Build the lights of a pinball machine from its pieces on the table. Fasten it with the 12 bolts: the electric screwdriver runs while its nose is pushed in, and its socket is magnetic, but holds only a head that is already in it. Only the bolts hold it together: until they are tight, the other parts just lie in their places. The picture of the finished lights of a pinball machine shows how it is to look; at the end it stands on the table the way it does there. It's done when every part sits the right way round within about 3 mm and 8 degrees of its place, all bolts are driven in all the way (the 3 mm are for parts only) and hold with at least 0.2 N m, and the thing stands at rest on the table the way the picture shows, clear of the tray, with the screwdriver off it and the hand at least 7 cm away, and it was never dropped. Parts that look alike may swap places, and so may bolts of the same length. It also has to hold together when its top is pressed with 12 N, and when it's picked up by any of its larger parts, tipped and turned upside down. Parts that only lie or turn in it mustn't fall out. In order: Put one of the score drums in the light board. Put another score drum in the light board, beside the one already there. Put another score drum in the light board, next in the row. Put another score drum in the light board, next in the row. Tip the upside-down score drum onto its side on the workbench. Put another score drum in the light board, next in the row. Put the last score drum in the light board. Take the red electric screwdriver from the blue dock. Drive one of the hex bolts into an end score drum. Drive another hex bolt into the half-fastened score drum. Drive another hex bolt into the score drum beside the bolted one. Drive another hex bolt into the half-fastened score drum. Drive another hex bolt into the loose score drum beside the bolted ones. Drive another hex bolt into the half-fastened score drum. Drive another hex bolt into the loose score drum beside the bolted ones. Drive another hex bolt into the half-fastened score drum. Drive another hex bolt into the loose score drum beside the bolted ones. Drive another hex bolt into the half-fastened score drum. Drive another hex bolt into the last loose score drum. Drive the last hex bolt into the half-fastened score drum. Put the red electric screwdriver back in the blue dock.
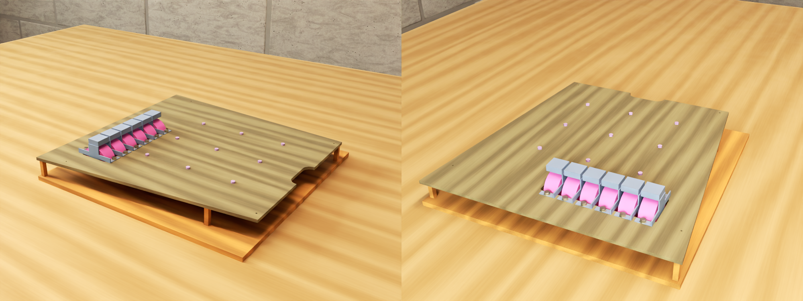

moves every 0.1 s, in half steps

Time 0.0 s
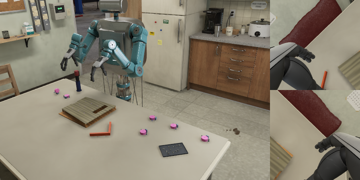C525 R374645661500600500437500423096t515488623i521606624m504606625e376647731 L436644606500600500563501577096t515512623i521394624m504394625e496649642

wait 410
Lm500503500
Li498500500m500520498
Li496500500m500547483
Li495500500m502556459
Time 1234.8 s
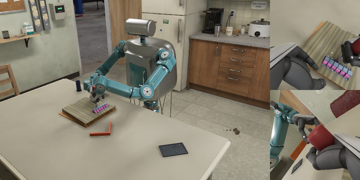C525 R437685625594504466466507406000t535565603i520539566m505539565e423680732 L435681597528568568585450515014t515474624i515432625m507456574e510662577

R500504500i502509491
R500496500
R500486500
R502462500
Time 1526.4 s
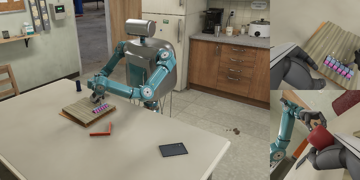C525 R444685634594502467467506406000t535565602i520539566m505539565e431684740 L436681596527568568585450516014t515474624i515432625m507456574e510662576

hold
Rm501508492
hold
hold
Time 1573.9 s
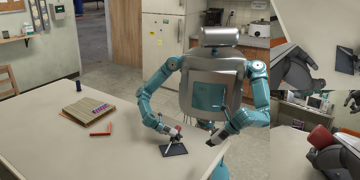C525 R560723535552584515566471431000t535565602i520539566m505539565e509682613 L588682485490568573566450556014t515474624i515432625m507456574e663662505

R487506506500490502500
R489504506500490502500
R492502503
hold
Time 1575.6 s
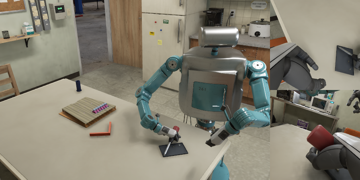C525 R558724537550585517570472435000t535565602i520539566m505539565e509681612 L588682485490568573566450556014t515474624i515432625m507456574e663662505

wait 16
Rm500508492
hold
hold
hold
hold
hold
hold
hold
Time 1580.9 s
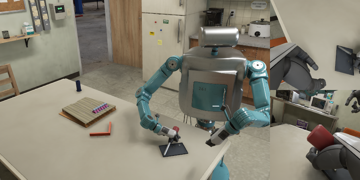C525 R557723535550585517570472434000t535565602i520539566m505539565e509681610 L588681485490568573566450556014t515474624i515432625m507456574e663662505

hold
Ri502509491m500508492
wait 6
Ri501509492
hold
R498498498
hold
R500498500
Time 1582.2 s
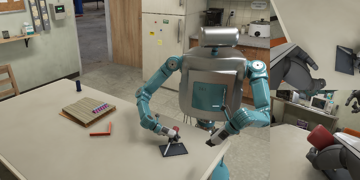C525 R557723535550585517570472434000t535565602i520539566m505539565e509681610 L588682485490568573566450556014t515474624i515432625m507456574e663662504

R500496502
R503496504
R503496508
R504496510i501509492
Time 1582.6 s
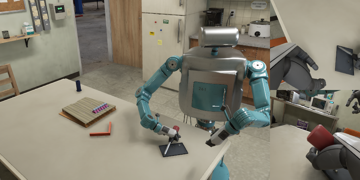C525 R558723536550585518570472434000t535565602i520539566m505539565e509681611 L588682485490568573566450556014t515474624i515432625m507456574e663662504

R503496508
R503496504
hold
R500498500
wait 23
Ri500509491
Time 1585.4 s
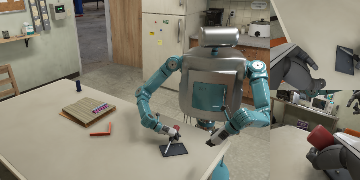C525 R558722537550585518570472434000t535565602i520539566m505539565e509681612 L588682485490568573566450556014t515474624i515432625m507456574e663662504

hold
hold
hold
R500498500
Ri502509492
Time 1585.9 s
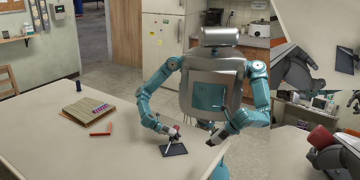C525 R558722537550585518570472434000t535565602i519539566m505539565e509681612 L588682485490568573566450556014t515474624i515432625m507456574e663662504

hold
hold
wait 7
Rm501507491
hold
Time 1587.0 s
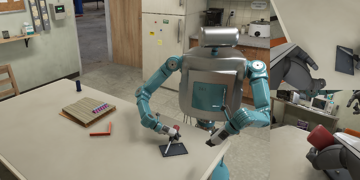C525 R558722537550585518570472434000t535565602i520539566m505539565e509681612 L588682485490568573566450556014t515474624i515432625m507456574e663662504

hold
hold
Rm500508492
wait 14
Rm499508493
hold
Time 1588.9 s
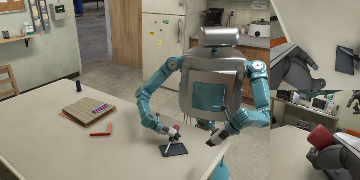C525 R558722537550585518570472434000t535565602i520539566m505539565e509681612 L588682485490568573566450556014t515474624i515432625m507456574e663662504

hold
hold
hold
hold
Rm501508492
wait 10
R498502500
R496506501500498500500
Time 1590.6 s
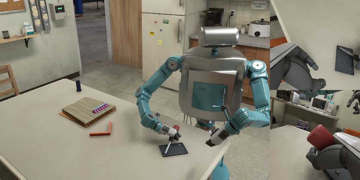C525 R558723537550585518570472434000t535565602i520539566m506539565e509681612 L588682485490568573566450556014t515474624i515432625m507456574e663662504

R496506501i502509492
R496502501500498500500
R496502501500498500500
Rm500508492
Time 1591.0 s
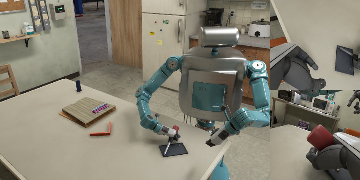C525 R557724537550585518571472436000t535565602i521539566m506539565e509681611 L588682485490568573566450556014t515474624i515432625m507456574e663662504

R500500500
Ri501509492
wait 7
Rm499508492
hold
hold
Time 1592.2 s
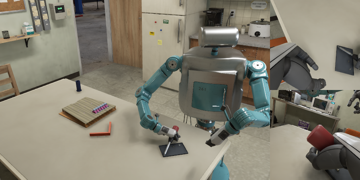C525 R557724537550585518571472436000t535565602i520539566m505539565e509681611 L588682485490568573566450556014t515474624i515432625m507456574e663662504

hold
hold
Rm501508492
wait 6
Ri501509491
hold
R500498498
R499498496
R497498494
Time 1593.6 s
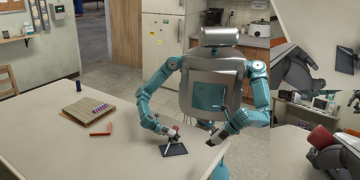C525 R557724537550584518571472436000t535565602i520539566m506539565e509681611 L588682485490568573566450556014t515474624i515432625m507456574e663662505

R497498494
hold
R497500496
hold
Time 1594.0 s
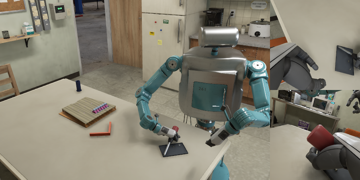C525 R557724536550584519571472436000t535565602i520539566m506539565e509681610 L588682485490568573566450556014t515474624i515432625m507456574e663662504

R500498498
R500496498
hold
R498494498
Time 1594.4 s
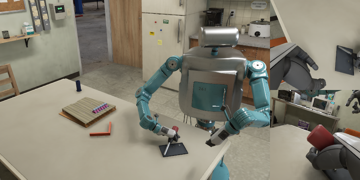C525 R557723536550584519571472436000t535565602i520539566m506539565e509681610 L588682485490568573566450556014t515474624i515432625m507456574e663662504

hold
Rm500507491
hold
R500500500
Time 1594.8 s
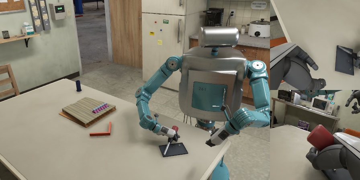C525 R556723536551584519571472436000t535565602i520539566m505539565e509681610 L588682485490568573566450556014t515474624i515432625m507456574e663662504

R500502500
Rm500508492
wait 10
Ri501509492
Rm500508493
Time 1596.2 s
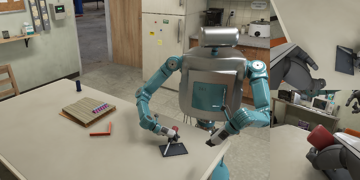C525 R556723536550584519571472436000t535565602i520539566m505539565e509681610 L588682485490568573566450556014t515474624i515432625m507456574e663662504

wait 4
Ri502509492
hold
hold
hold
Rm500508492
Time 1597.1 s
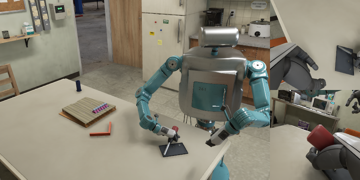C525 R556723536550584519571472436000t535565602i520539566m505539565e509681610 L588682485490568573566450556014t515474624i515432625m507456574e663662504

Ri501509492
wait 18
Ri501509492
hold
hold
hold
R502494502
R505482507
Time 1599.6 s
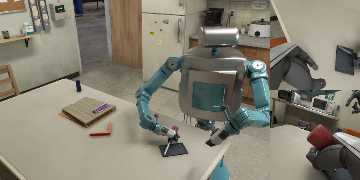C525 R557723536550584519571472436000t535565602i520539566m505539565e509681610 L588682485490568573566450556014t515474624i515432625m507456574e663662504

R512466508503502495500
R521452505512508488500
R530444497519510483500
R533442492523512478500
